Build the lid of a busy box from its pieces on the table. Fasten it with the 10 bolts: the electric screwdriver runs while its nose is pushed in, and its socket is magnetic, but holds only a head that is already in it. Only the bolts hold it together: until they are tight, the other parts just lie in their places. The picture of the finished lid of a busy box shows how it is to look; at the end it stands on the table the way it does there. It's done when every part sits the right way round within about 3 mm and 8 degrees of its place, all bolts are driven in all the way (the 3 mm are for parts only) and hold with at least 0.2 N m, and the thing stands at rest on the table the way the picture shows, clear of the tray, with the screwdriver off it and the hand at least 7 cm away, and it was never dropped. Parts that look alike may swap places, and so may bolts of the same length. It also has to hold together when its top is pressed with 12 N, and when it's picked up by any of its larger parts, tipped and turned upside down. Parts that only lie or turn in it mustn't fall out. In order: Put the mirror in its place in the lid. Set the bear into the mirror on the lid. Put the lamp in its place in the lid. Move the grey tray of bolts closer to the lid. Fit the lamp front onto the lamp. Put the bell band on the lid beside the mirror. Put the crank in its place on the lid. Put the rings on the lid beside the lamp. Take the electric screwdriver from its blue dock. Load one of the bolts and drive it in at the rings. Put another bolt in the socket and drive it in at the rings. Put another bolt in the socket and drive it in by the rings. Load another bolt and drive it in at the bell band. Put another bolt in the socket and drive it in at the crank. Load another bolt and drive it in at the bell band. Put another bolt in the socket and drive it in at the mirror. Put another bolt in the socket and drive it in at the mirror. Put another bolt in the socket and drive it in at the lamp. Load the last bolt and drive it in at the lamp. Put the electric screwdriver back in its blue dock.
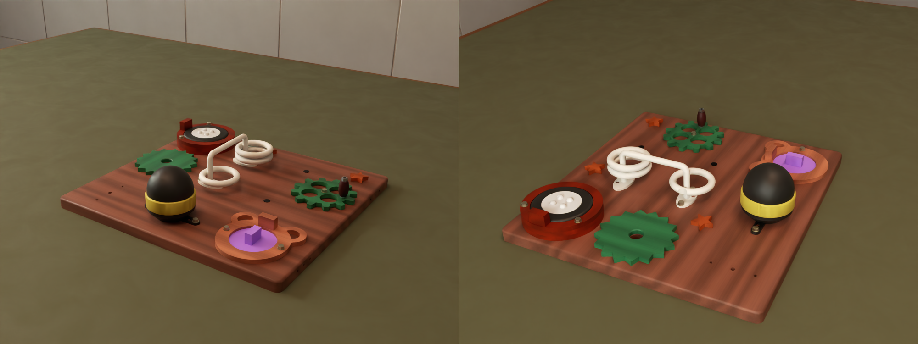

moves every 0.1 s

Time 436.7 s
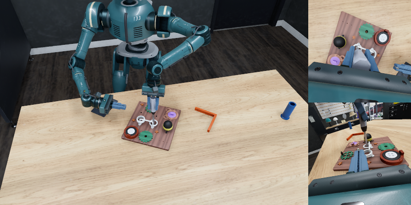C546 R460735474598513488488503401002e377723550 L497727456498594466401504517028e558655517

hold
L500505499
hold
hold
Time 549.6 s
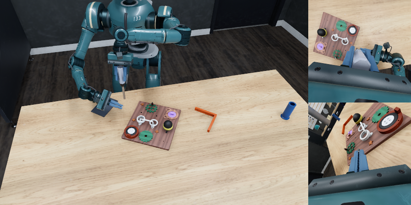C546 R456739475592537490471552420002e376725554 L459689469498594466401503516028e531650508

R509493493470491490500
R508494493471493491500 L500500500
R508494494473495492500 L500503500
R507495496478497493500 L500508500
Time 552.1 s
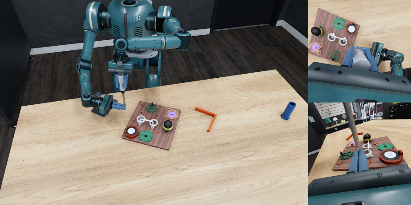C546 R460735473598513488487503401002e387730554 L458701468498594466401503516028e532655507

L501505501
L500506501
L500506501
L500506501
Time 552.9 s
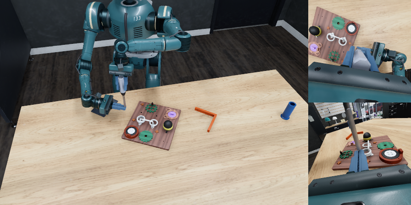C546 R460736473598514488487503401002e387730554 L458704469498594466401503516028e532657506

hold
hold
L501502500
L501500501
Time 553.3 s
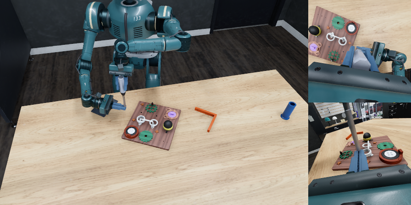C546 R460736473598514488487503401002e387730554 L458704469497594466401503516028e532657506

hold
L500502500
hold
hold
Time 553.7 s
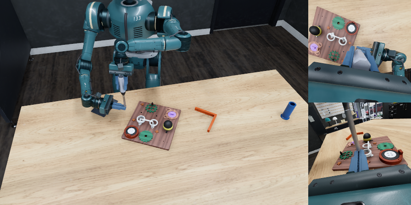C546 R460736473598514488487503401002e387730553 L458704469498594466401503516028e532657506

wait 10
L500501500
L500498500
L500496501
L500496501
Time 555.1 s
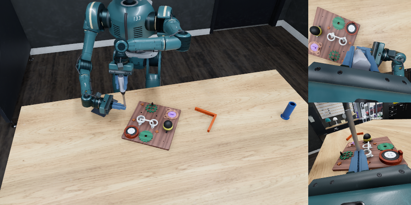C546 R460735473598513488487503401002e387730553 L458703469498594466401503516028e532656506

L500496500
L500496500
hold
L500499500
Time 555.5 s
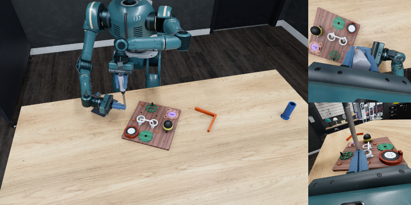C546 R460735473598513488487503401002e387730554 L458702469498594466401503516028e532656506

L500500500
L500502500
L500503500
L500504500
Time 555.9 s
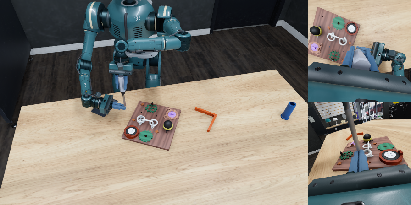C546 R460735473598513488487503401002e387730554 L458703469498594466401503516028e532656506

L501505500
L500506500
L500507500
L500507500
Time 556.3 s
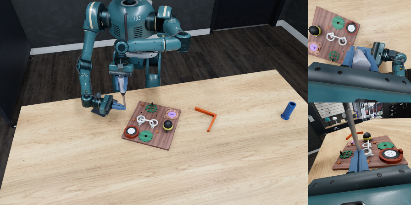C546 R460736473598514488487503401002e387730554 L458705469497594466401503516028e532657506

hold
hold
hold
L500503500
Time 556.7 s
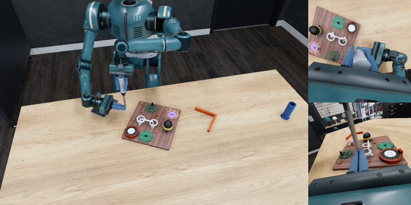C546 R460736473598514488487503401002e387730554 L458705469498594466401504516028e532657506

L499501500
L499500501
hold
L500502500
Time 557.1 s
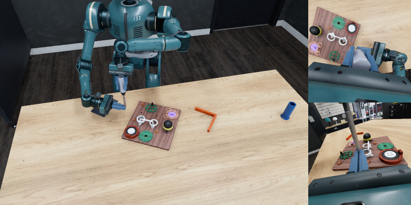C546 R460736473598513488487503401002e387730554 L458704469498594466401504516028e532657506

hold
hold
hold
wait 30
R500499500500500499514
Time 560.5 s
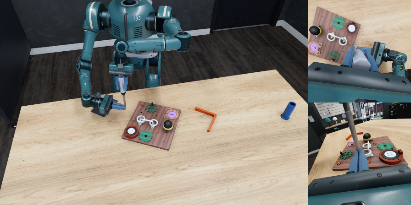C546 R460736473598513488487503401002e387730554 L458704469498594466401504516028e532657506

R500499500500500499507
hold
R497500501500500500497 L499500500
R494500501 L499497500
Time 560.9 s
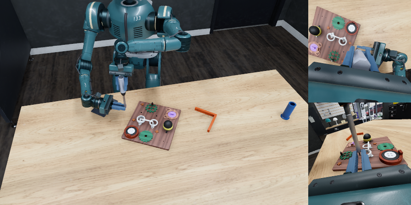C546 R460735473598513488487503401011e387730554 L458705469498594466401503516028e532657506

R488500502500500501497 L501494500
R482500504 L504491501
R476503507502500505500 L512490504
R474504510504500511503 L517492509
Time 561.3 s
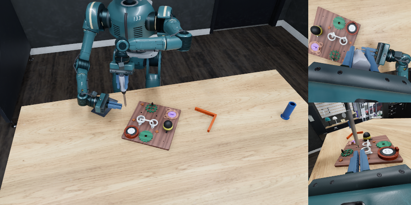C546 R453735475598516488487504401005e381729556 L460702470498594466401503516028e534656507

R475507512506500518500 L529499513
R476510513507501523500e470487505 L539506517
R477512515508501527500 L545511520
R476513516509502529500 L548514522
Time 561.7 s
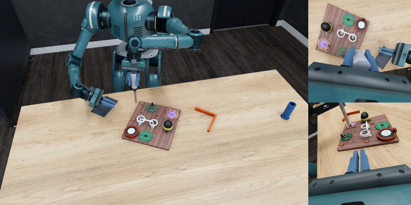C546 R444740480587548490484509402006e368724558 L475704476497594466401503516028e550658512

R475513516509503530500 L546516522
R475513517509503529500 L540516519
R474511516508503529500 L529518514e527507519
R474510515507504529500 L516520508
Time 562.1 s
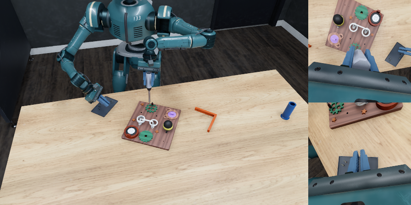C546 R434746487557582495474512404006e359714556 L492711484497594466401503516028e567662522

R473509515507504530500e497485488 L507520503
R472508516507504530500 L502519501
R474506514506504527500 L500514500
R478505513505504524500 L499509501
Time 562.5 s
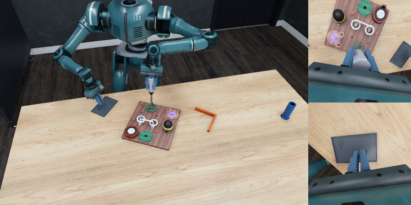C546 R422751493518598501463507407006e358708551 L494720485498594466401503516028e569666523

R484504510504503518500 L499504501
R490502506502502511500
R495501503501501506500 L500500500
hold
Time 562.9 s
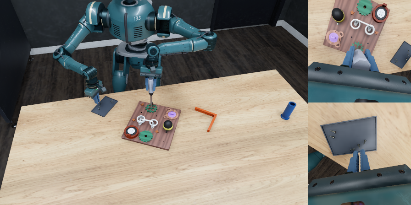C546 R417753496499600504459503409006e360706548 L494721485498594466401503516028e569666523

hold
R499501500
hold
hold
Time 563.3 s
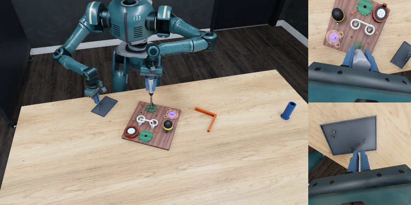C546 R417754496498600504459503409006e360706548 L494721485498594466401503516028e569666523

hold
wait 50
R500502500500501500500
R500505500500502500500 L500499501
R500509500500504500500 L500501502
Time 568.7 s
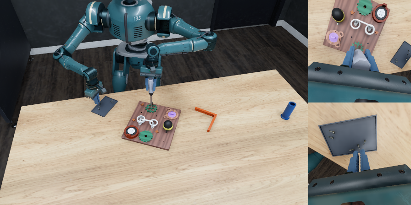C546 R417755496498600504457503410006e360707548 L494721485498594466401503516028e569666523

R500512500500505500500 L500502502
R500514500500505500500 L500503501
R500515500500504500500 L500504500
R500512500500503500500 L500504500
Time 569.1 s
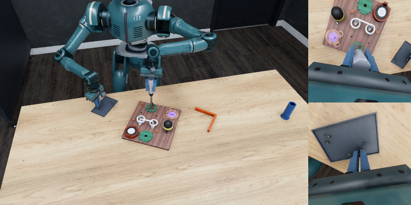C546 R417761496499600505451504413006e361709550 L494723486498594466401503516028e569667523

R500508500 L499504500
R500504500 L499503500
R500505501500500500497 L499503499
L500502500
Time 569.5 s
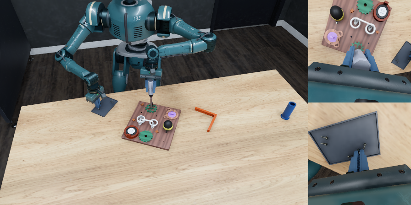C546 R417763495499600504450503413003e361710550 L493724485498594466401503516028e568668522

L500501501
hold
R500501500500500500497
hold
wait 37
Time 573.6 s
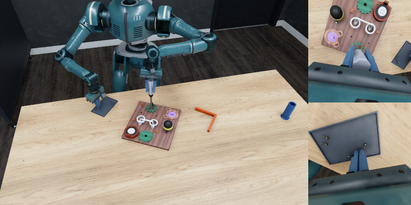C546 R417763496499600504450503413002e361710550 L493725486498594466401503516028e568668522

L499499500
hold
L499498499
hold
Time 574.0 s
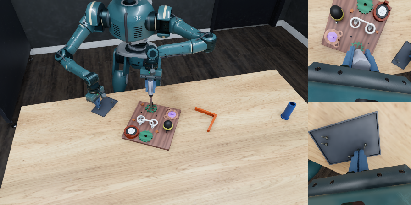C546 R417763496499600504450503413002e361710550 L493724486498594466401504516028e568668522

L500499500
hold
L500500500
L500500500
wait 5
L500501500
hold
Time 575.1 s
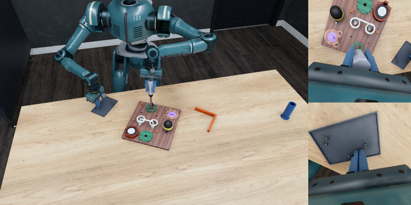C546 R417763496499600504450503413002e361710550 L493724486498594466401503516028e568668522

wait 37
L500500500
L500499500
L499498500
L500498499
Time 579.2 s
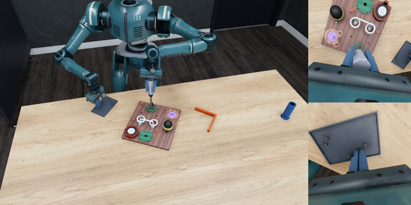C546 R417763496499600504450503413002e361710550 L493724486498594466401503516028e568668522

hold
L501500499
L500500500
hold
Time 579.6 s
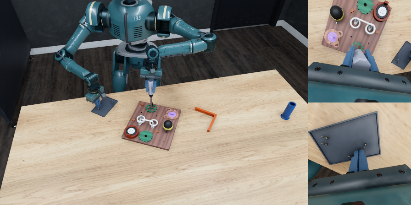C546 R417763496499600504450503413002e361710550 L493724486498594466401503516028e568668522

L499500501
hold
L499500500
hold
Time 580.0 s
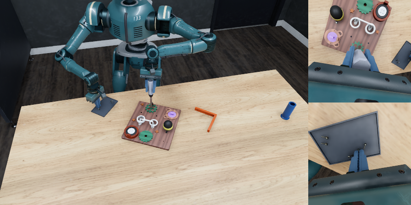C546 R417763496499600504450503413002e361710550 L493725486498594466401504516028e568668522

L500499499
hold
hold
L500500500
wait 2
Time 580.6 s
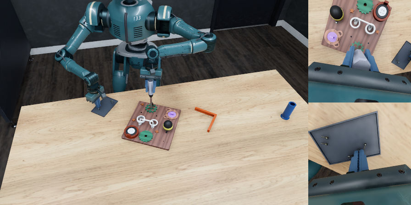C546 R417763496499600504450503413002e361710550 L493725486498594466401504516028e568668522

hold
hold
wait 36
L500498500
hold
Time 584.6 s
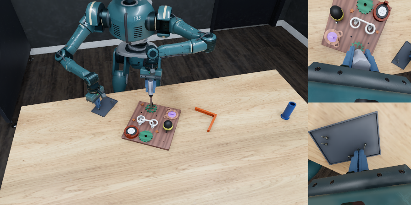C546 R417763496499600504450503413002e361710550 L493724486498594466401503516028e568668522

L500498500
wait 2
L500500501
L500501501
hold
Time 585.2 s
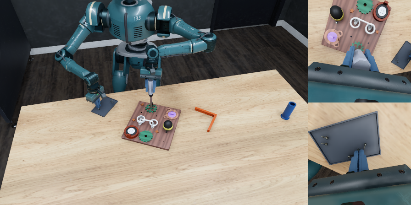C546 R417763496499600504450503413002e361710550 L493724486498594466401503516028e568668522

hold
L499499500
hold
hold
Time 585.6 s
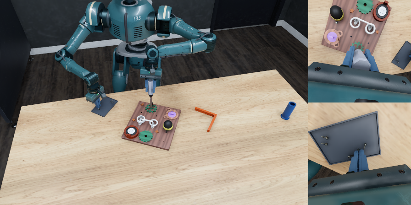C546 R417763496499600504450503413002e361710550 L493724486498594466401504516028e568668522

L500499499
hold
hold
hold
L501500501
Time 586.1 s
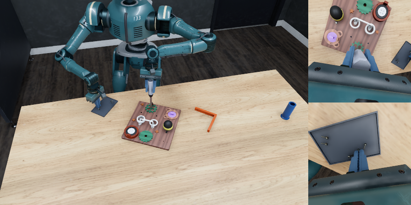C546 R417763496499600504450503413002e361710550 L493724486498594466401503516028e568668522

hold
L500500501
hold
hold
L499500500
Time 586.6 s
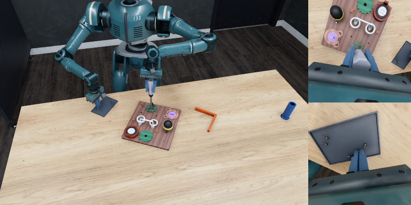C546 R417763496499600504450503413002e361710550 L493724486498594466401503516028e568668522

hold
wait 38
L500499500
L500498500
hold
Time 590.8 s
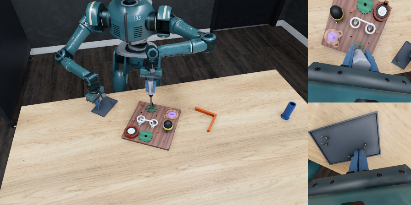C546 R417763496499600504450503413002e361710550 L493724486498594466401504516028e568668522

L500498500
hold
L500500500
hold
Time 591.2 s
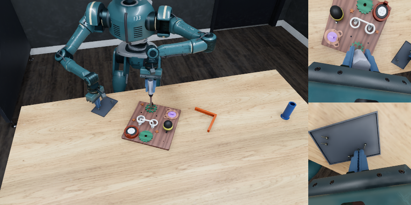C546 R417763496499600504450503413002e361710550 L493724486498594466401503516028e568668522

hold
L499500500
hold
L500500499
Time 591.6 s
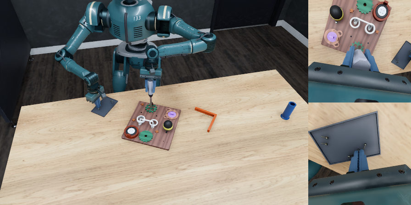C546 R417763496499600504450503413002e361710550 L493724486498594466401504516028e568668522

L500500499
hold
hold
L501500500
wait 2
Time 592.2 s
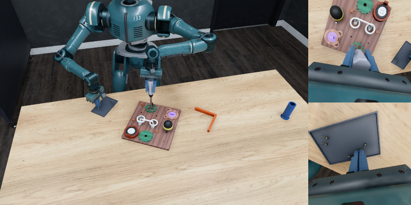C546 R417763496499600504450503413002e361710550 L493724486497594466401503516028e568668522

L501500500
L501500501
hold
hold
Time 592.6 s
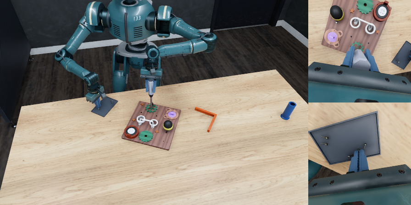C546 R417763496499600504450503413002e361710550 L494725486497594466401503516028e569668523

hold
hold
hold
L499500500
hold
hold
L500500500
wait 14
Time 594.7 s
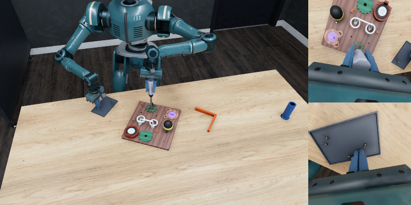C546 R417763496499600504450503413002e361710550 L493725486498594466401504516028e568668522

R500497500
R501492500500499499500 L500501500
R506485497499498495500 L500503500
R512481493499498490500 L500504500
